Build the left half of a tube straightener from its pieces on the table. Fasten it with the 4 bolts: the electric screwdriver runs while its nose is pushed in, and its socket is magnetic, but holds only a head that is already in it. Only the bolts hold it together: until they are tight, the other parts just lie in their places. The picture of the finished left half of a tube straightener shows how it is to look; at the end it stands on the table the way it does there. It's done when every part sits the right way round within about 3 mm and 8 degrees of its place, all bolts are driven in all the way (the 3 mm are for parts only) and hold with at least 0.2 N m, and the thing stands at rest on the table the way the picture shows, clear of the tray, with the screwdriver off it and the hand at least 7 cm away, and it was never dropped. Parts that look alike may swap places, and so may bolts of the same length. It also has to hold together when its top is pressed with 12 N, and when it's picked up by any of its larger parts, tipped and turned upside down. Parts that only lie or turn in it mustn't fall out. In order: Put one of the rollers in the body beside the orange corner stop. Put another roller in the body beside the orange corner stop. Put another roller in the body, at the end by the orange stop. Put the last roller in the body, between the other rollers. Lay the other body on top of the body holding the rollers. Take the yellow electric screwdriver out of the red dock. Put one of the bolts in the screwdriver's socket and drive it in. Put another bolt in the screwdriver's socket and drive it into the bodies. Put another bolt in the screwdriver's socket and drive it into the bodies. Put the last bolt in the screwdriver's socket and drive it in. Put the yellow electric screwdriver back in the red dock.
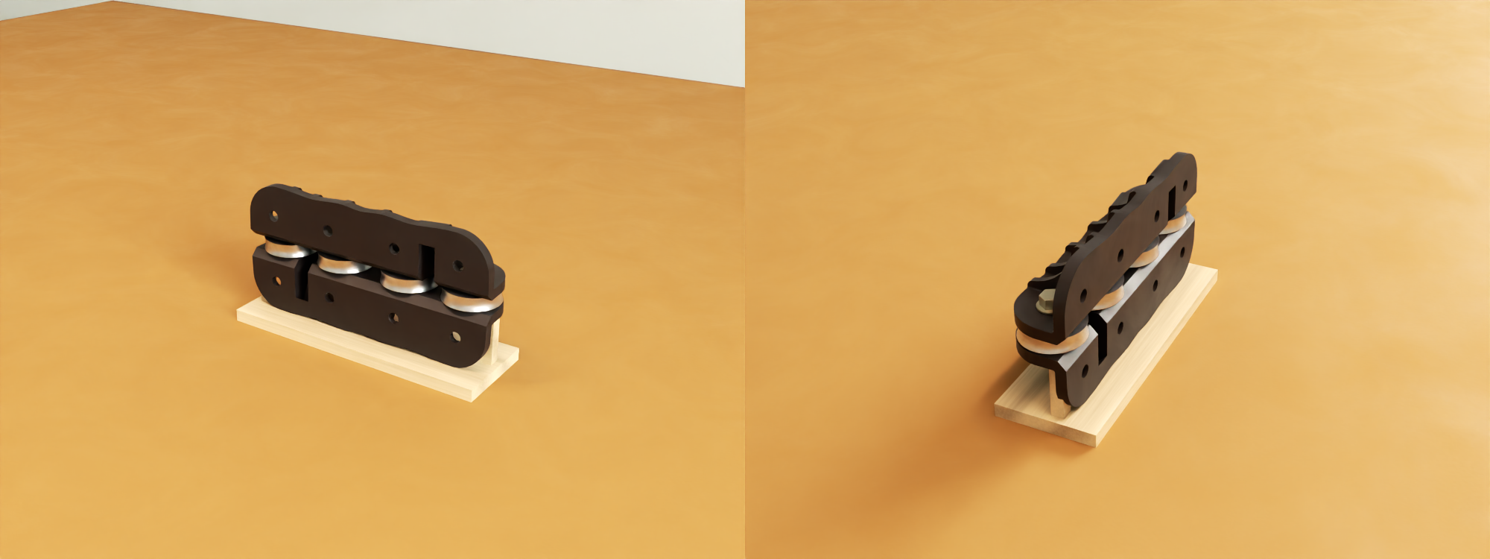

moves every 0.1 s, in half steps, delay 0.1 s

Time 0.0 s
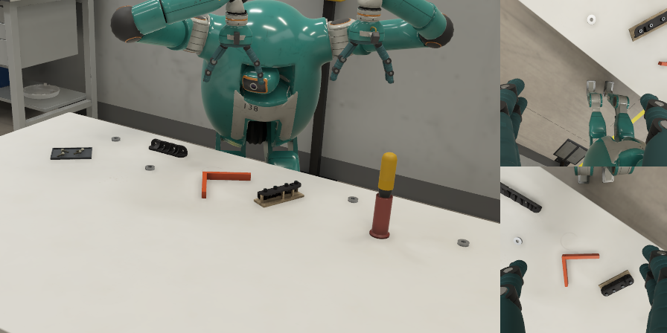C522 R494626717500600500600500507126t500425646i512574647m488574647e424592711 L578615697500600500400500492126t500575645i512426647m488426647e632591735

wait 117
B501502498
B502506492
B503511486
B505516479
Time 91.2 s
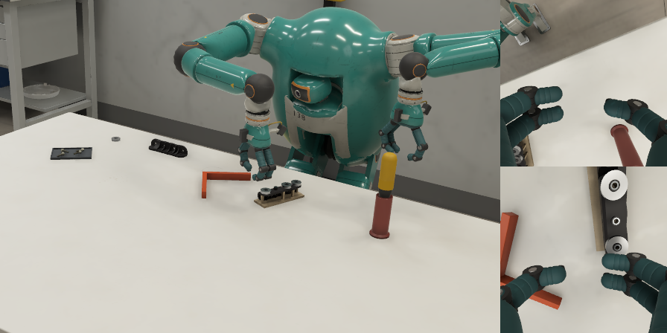C522 R506673665499600506549506413036t500473629i512526630m488526631e458614722 L603659666500600500558500419041t500529629i512471631m488472631e674588686

R424496572500516500500e421490572
R422498574500516500500
R424500575500516500500
R423500576500516500500
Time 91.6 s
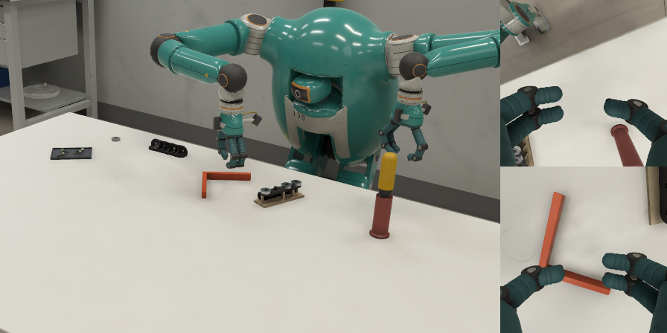C522 R489673681500600505538505408037t500472630i512526631m488527631e441612739 L603659666500600500558500419041t500529629i512471631m488472631e674588686

R424500575500514500500
R422500574500514500500
R421502572500516500500e460474597
R419504571499516502500
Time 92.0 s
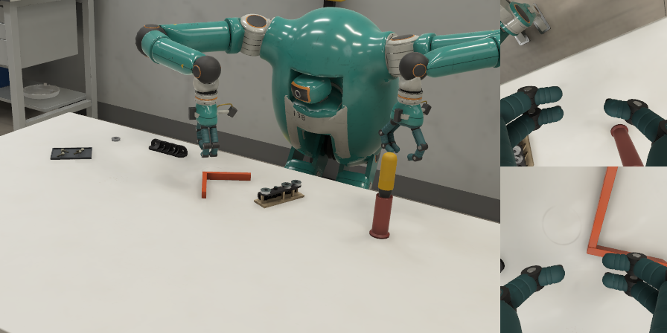C522 R470673699500600504526504403038t500472630i512526631m488527631e431609760 L603659666500600500558500419041t500529629i512471631m488472631e674588686

R422504571499514502500
R424502572500514500500
R422498571500516500500
R419494571500516500500
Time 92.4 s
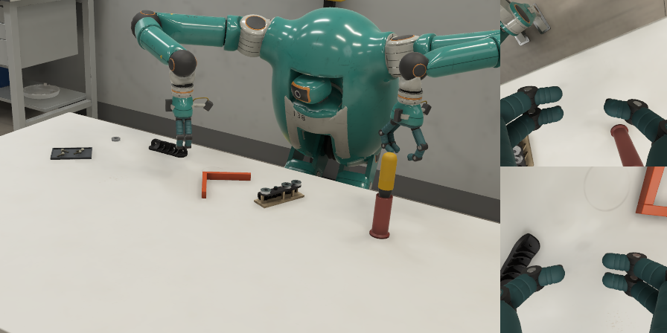C522 R453673714500600503515503401038t500472630i512526631m488527631e427603781 L603659666500600500558500419041t500529629i512471631m488472631e674588686

R419494571500514500500
R419498571499514502500
R418502573499516502500
R415502573499516502500
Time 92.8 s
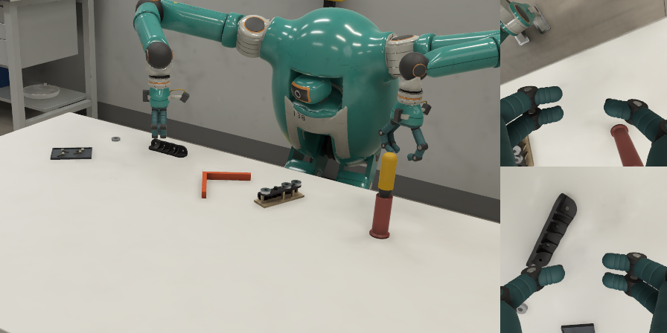C522 R438673728500600502505502400038t500472630i512526631m488527631e429594800 L603659666500600500558500419041t500529629i512471631m488472631e674588686

R417500574499516502500
R418502573499516502500
R423512569498516499500
R429524566498514499500
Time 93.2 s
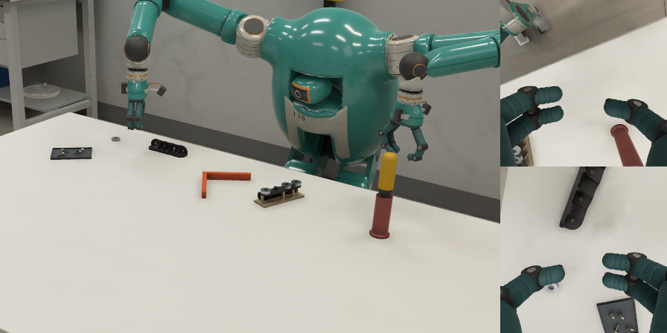C522 R421673743500600501493501400038t500472630i512526631m488527631e435586812 L603659666500600500558500419041t500529629i512471631m488472631e674588686

R439534556499512502500
R452538546500510503500
R466542532500506500500
R481538518500504500500
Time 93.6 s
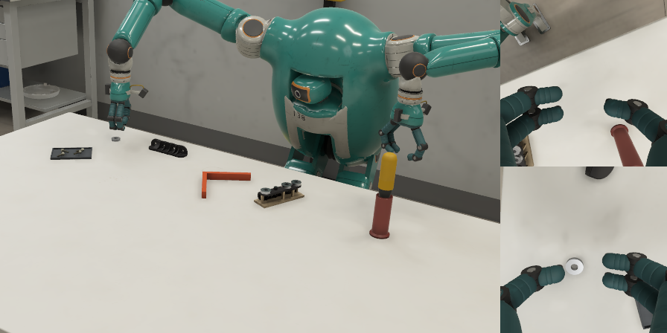C522 R409681755500600500485500401038t500472630i512526631m488527631e436585813 L603659666500600500558500419041t500529629i512471631m488472631e674588686

R491528505
R496516502
hold
hold
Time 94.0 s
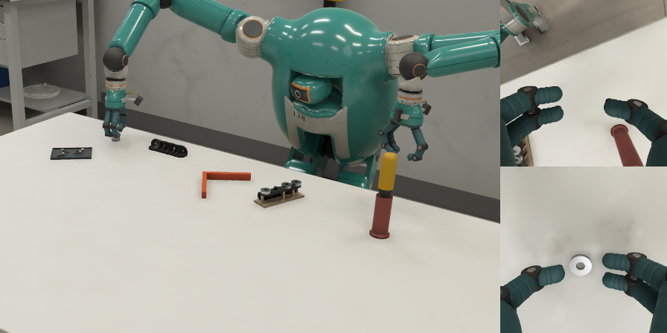C522 R406686756500600500484500401038t500472630i512526631m488527631e435587812 L603659666500600500558500419041t500529629i512471631m488472631e674588686

hold
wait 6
R500502500
R496506502
R495508503
